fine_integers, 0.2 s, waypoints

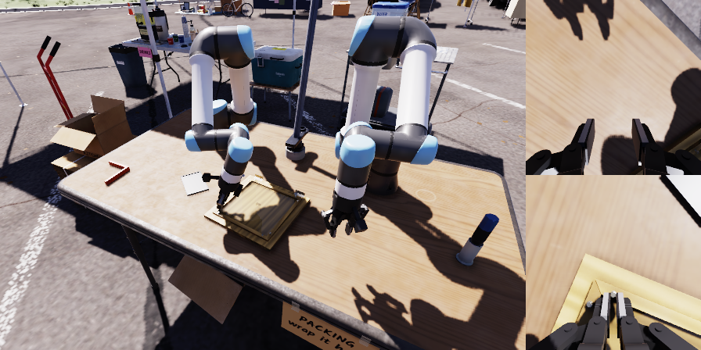R 514 -95 52, 10 -35 -93, -96 -28 0, 6. L 532 361 151, 0 0 -100, 63 -78 0, 40. Camera 1122 430 773, -70 -39 -60, -47 88 -3
51418,-9500,5242,23027,-17327,4314,638,53199,36060,15061,-29611,-10462,-8,3999

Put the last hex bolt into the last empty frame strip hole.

51417,-9504,4842,23061,-17359,4276,610,53223,36035,15081,-29646,-10337,4,3999
